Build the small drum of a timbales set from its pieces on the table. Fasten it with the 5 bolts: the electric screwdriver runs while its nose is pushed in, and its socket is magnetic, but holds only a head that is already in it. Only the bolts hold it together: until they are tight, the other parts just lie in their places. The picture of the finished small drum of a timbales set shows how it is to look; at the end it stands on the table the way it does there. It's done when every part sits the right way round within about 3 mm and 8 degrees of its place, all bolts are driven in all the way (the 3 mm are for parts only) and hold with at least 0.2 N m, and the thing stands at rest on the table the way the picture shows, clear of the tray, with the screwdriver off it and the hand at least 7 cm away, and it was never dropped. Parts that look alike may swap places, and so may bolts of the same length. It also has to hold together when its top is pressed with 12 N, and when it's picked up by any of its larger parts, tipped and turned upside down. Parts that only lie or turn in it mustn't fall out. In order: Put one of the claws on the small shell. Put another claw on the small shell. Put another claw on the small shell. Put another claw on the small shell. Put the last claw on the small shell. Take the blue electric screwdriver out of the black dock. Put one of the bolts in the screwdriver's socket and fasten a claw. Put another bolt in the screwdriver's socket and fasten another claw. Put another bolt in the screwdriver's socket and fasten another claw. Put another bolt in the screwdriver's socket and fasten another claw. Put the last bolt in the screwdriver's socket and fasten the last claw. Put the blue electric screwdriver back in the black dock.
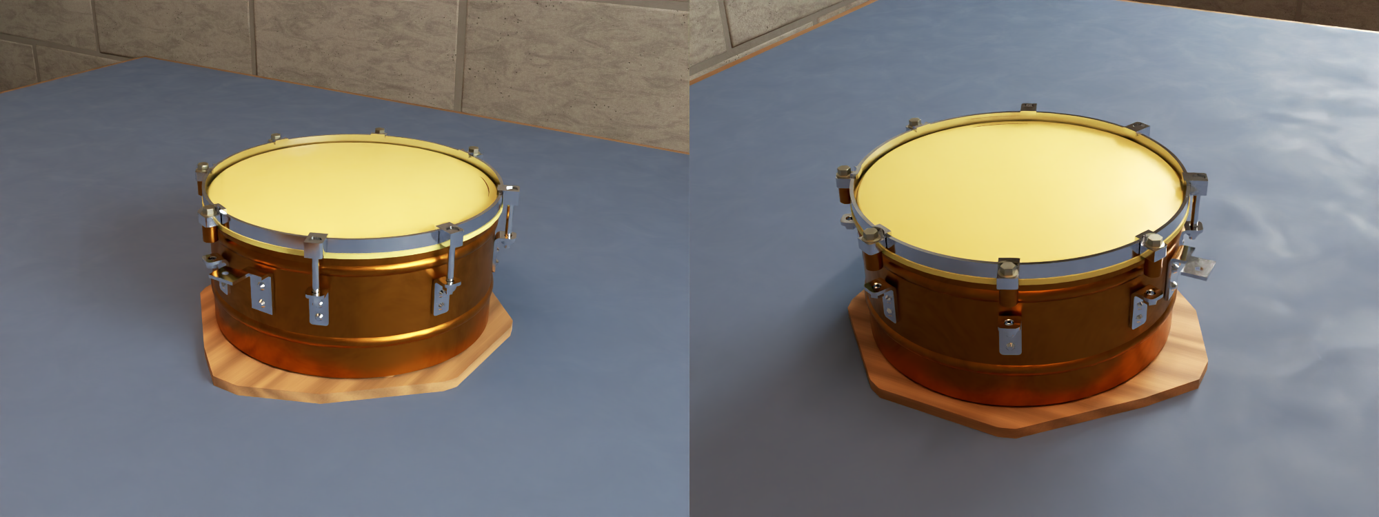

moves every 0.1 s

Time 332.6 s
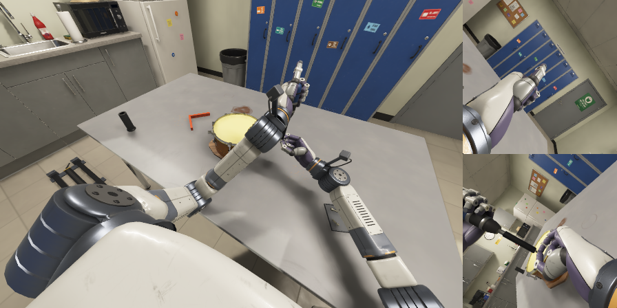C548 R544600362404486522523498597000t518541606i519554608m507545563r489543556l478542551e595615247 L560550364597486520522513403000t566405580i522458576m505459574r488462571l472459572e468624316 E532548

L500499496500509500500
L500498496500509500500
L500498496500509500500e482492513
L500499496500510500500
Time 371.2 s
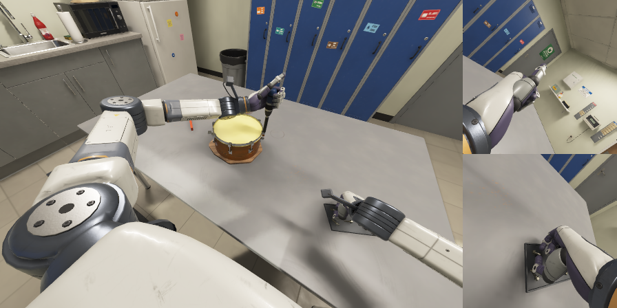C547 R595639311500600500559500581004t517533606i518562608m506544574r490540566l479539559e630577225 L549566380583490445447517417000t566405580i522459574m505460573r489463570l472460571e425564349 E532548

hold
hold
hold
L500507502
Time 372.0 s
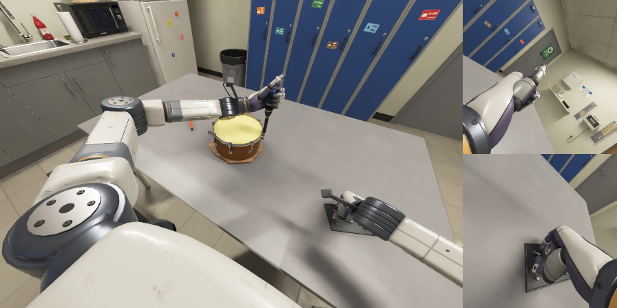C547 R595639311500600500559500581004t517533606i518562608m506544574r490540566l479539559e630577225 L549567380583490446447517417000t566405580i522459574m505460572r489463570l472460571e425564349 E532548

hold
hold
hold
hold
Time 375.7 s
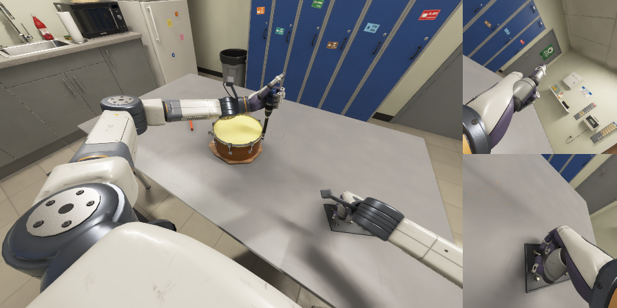C548 R595639311500600500559500581004t517533606i518562608m506544574r490540566l479539559e630578224 L549566380583489446447516416000t567406580i522460573m505461572r489463570l472460571e425563349 E532548

hold
L501500500
L501499500
hold
L501498500
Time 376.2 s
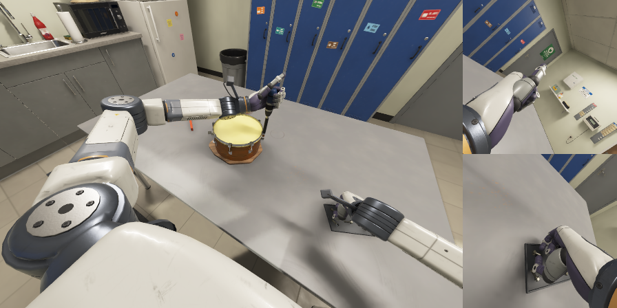C548 R595639311500600500559500581004t517533606i518562608m506544574r490540566l479539559e630578224 L549566380583489446448516416000t566405580i522460573m505461572r489463570l472460571e425563349 E532548

L500497499
L500496499
L500495499
L500493499
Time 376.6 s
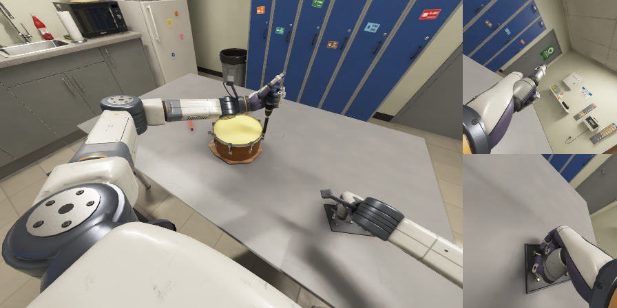C548 R595639310500600500559500581004t517533606i518562608m506544574r490540566l479539559e630578224 L549566380583489446448515416000t566405580i522460573m505461572r489464570l472460571e425563348 E532548

L500491498l500500498
L501493499
L500496500
L500498501m500499495
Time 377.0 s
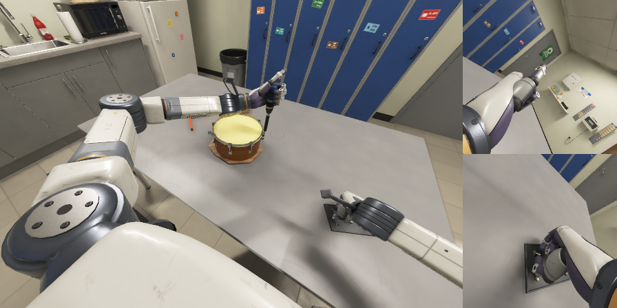C548 R595639311500600500559500581004t517533606i518562608m506544574r490540566l479539559e630578224 L549563380583488446448516416000t566405580i522460573m505461572r489464570l472460571e425562349 E532548

hold
hold
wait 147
R500500500
R501502501
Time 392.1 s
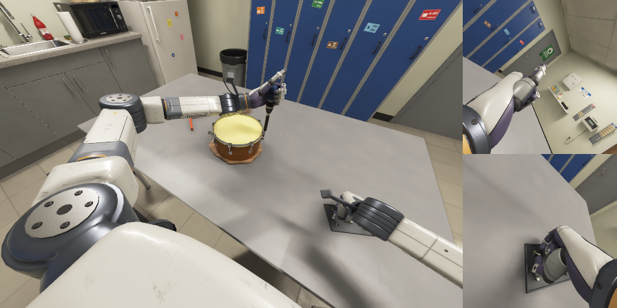C548 R595639311500600500559500581004t517533606i518562608m506544574r490540566l479539559e630578224 L549563380583488446448516416000t566405580i522460573m505461572r489464570l472460571e425562349 E532548

R501504502500499499500
R501505501
R500504500
R500504500
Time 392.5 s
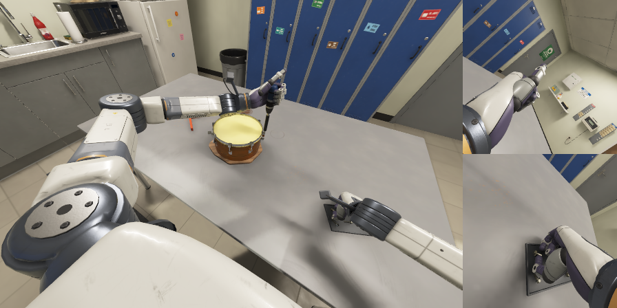C548 R595641311501600500558500581004t517533606i518562608m506544574r490540566l479539559e630578225 L549563380583488446448516416000t566405580i522460573m505461572r489464570l472460571e425562349 E532548

R500504500
R500505500
R500500499
hold
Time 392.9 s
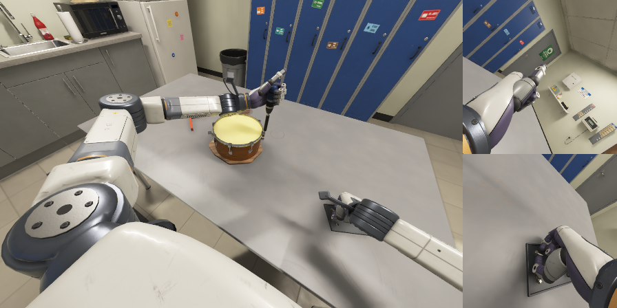C548 R595642311501600500558499581004t517533606i518561607m506544574r490540566l479539559e630579225 L549563380583488446448516416000t566405580i522460573m505461572r489464570l472460571e425562349 E532548

R500500500
hold
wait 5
Rt500501500i500499500
Rt500503499i500497499m500500499r500501499
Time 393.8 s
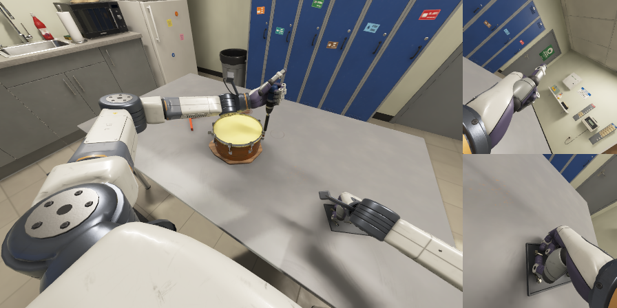C548 R595642311501600500558500581004t517534606i518561608m506544574r490540566l479539559e630579225 L549563380583488446448516416000t566405580i522460573m505461572r489464570l472460571e425562349 E532548

Rt501506498i501495498m500500497r500500497l500500497
Rt501506497i501495497m500500497r500500497l501500497
Ri501496498m500500497r500500497
Rm500500497r500500497l501501498
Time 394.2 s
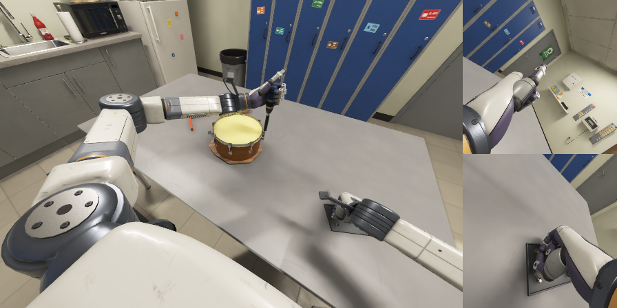C548 R595642311501600500558500581000t518540604i519556605m506544570r490540562l479539556e630579225 L549563380583488446448516416000t566405580i522460573m505461572r489464570l472460571e425562349 E532548

R500501500t500501500m500500497r500500497l500500498
R500502500t500502500i500498500m500500497r500500497l500500498
R500503500m500500497r500500497l500500498
Rm500500497l500501498
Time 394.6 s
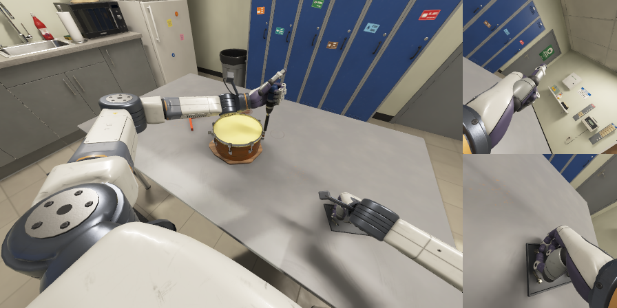C548 R595642311501600500558499581000t518539605i519555605m507544566r490540559l479540553e630579225 L549563380583488446448516416000t566405580i522460573m505461572r489464570l472460571e425562349 E532548

Rt500502500i500499501m500500497r500501498l500501498
Rt500501500i500500501m500501498
R500503498i500501501m500501500r500502500
R499503497t500499500m500500502r500501502l500500502
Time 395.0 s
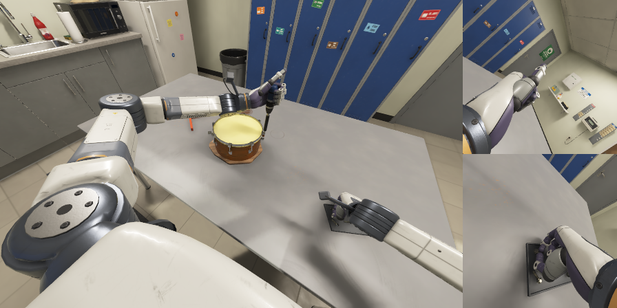C548 R595642311501600501558499581000t518539605i519556606m507544564r490542558l479541552e630579225 L549563380583488446448516416000t566405580i522460573m505461572r489464570l472460571e425562349 E532548

R498503496t500500501i500501501m500499504r500500503l500499503
R497502496t499497501i499501501m500499509r500499508l500498507
R497503496i499501501
R501500500500500500500
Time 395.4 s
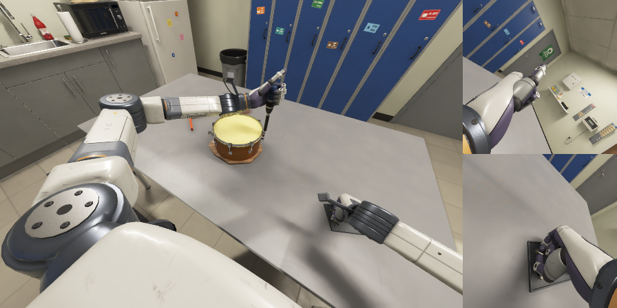C548 R594642310501600500558499581000t517537606i518558607m507543573r490541566l478539559e630579224 L549563380583488446448516416000t566405580i522460573m505461572r489464570l472460571e425562349 E532548

Ri500500501
hold
hold
hold
hold
hold
hold
hold
hold
hold
hold
hold
hold
Ri499501500
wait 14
Ri500500501
hold
hold
hold
Rt500497500i499504499
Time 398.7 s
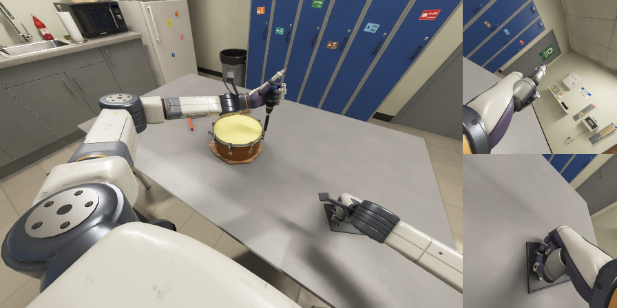C548 R595642310501600501558499581000t517536606i518558608m507543574r490541566l478539559e630579224 L549563380583488446448516416000t566405580i522460573m505461572r489464570l472460571e425562349 E532548

R500500500
R500499500i499505500
R500498501i500501500
hold
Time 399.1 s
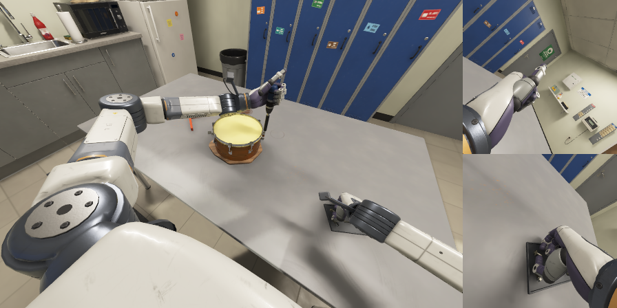C548 R594641311501600501558499581004t517533606i518562608m507543574r490541566l478539559e630579224 L549563380583488446448516416000t566405580i522460573m505461572r489464570l472460571e425562349 E532548

hold
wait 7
R499502499
R499504499
R499505499
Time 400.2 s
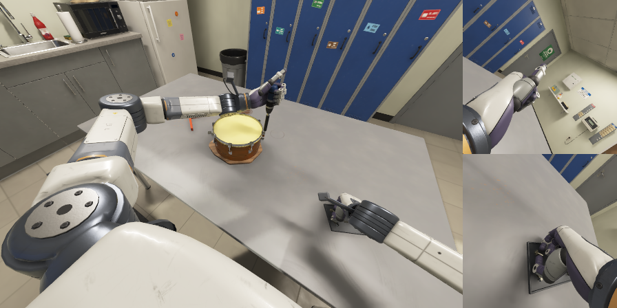C548 R594642311501600501558499581004t517533606i518562607m507543574r490541566l478539559e630579224 L549563380583488446448516416000t566405580i522460573m505461572r489464570l472460571e425562349 E532548

R500500500
hold
R500500500i500499500
hold
hold
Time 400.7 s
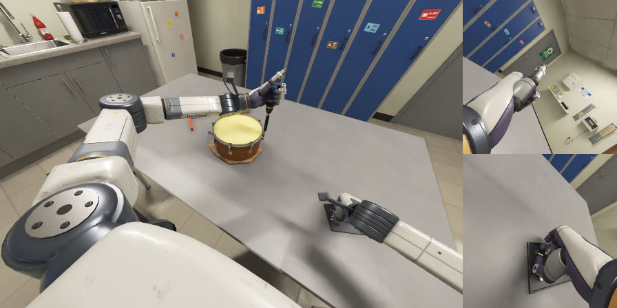C548 R594642311501600501558499581004t517533606i518561608m507543574r490541566l478539559e630580224 L549563380583488446448516416000t566405580i522460573m505461572r489464570l472460571e425562349 E532548

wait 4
Rt500502500i500497500
R500501499i500498499r500500499
Rt501504498i501496498m500500497r500500497l501501498
R500502499t501506497i501495497
R500502500m500500497r500500497l501500497
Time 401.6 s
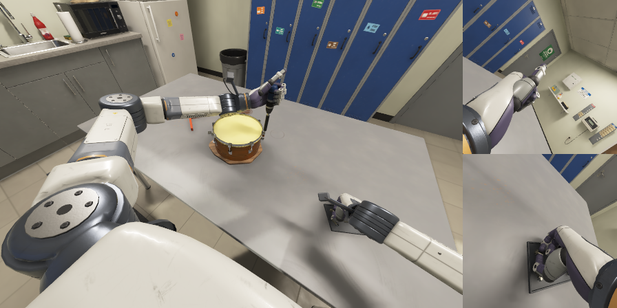C548 R594642310501600501558499581000t518537604i519557606m507543571r490541564l479540558e630580224 L549563380583488446448516416000t566405580i522460573m505461572r489464570l472460571e425562349 E532548

Ri500497499m500500497r500500497l500500498
Rt500502500m500500497l500500498
R500502500i500498500m500500497r500500497l500500498
Rt500503499m500500497l500501498
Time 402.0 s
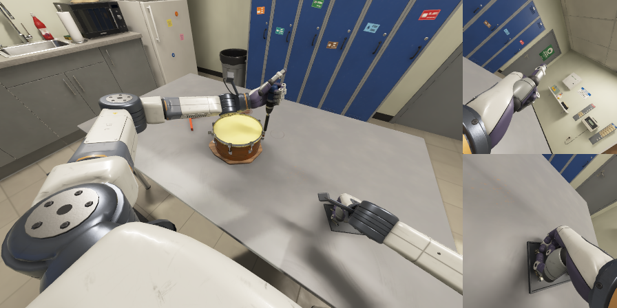C548 R594642311501600501558499581000t518539605i519555605m507543568r491541560l479539555e630580224 L549563380583488446448516416000t566405580i522460573m505461572r489464570l472460571e425562349 E532548

Ri500497500m500500497r499500497l500501498
Rt500504498m500500497l500501498
Rm500501498r500501498l500501498
Rt501505498i501496499m500501498
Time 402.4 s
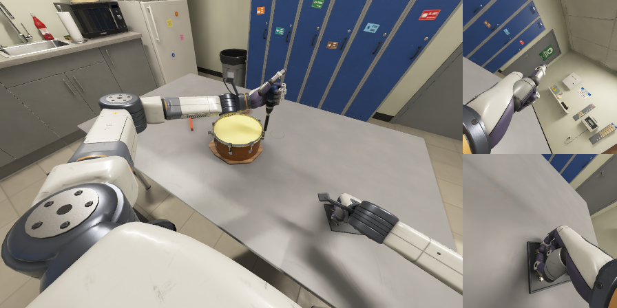C548 R594642311501600501558499581000t518539605i519555606m507544564r490541558l478541552e630580224 L549563380583488446448516416000t566405580i522460573m505461572r489464570l472460571e425562349 E532548

Rr500501499l500501499
Rm500501499r499501499
hold
Rr500501499
Ri500496498e486540486
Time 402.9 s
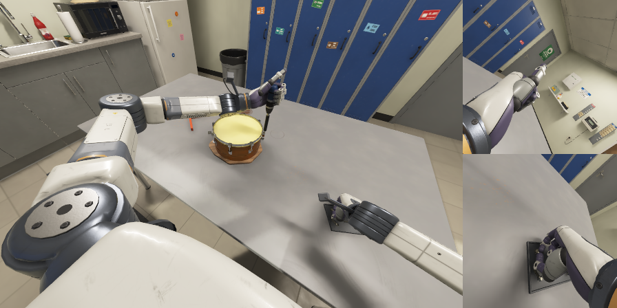C548 R595642311501600501558498581000t518539605i519555607m507545563r490542556l478542551e630580224 L549563380583488446448516416000t566405580i522460573m505461572r489464570l472460571e425562349 E532548

hold
hold
Rt500505498
R500501501t501509496i502493496m500500501r500500501
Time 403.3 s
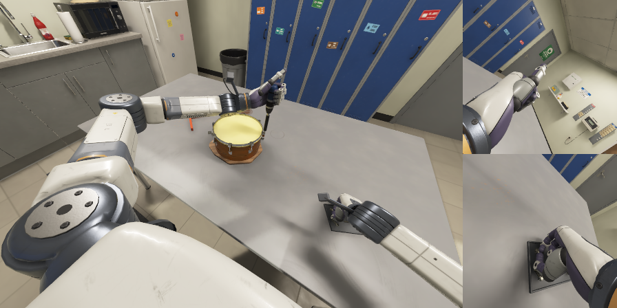C548 R594642310501600501558499581000t518539605i519555606m507545563r490543556l478542551e626590220 L549563380583488446448516416000t566405580i522460573m505461572r489464570l472460571e425562349 E532548

R500499500t501514492i502488493
R500497500i502487492
R500495501r500501499
R500492501t502513492m500500499
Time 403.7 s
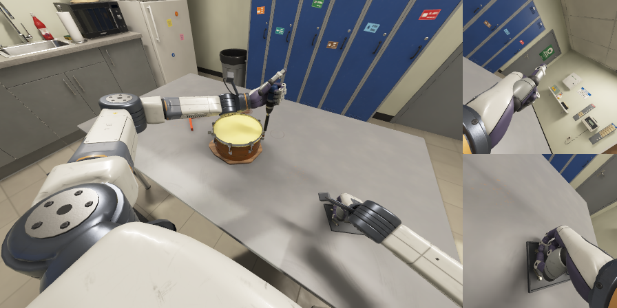C548 R594641310501600500558499581000t518541605i520554607m507545563r490543557l478542551e626589220 L549563380583488446448516416000t566405580i522460573m505461572r489464570l472460571e425562349 E532548

R499490500
R499491500
Ri502486491
hold
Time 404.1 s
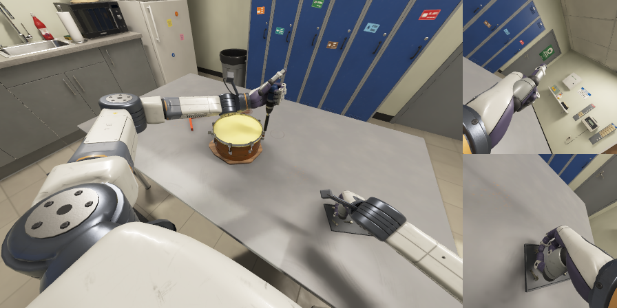C548 R594638310501600501558499581000t517541605i520554607m507545563r490543556l478542551e627588221 L549563380583488446448516416000t566405580i522460573m505461572r489464570l472460571e425562349 E532548

hold
Rt503513492i503487491
hold
hold
